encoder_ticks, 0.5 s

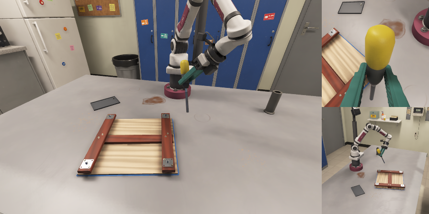R joints -34 31 96 -57 107 -43, 297 83 205, -22 -63 -75, -81 54 -22, 29. Camera 867 158 434, -81 -26 -52, -29 96 -2
1662,2399,3144,1394,3264,1557,29

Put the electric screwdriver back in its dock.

1628,2371,3037,1634,3278,1767,0
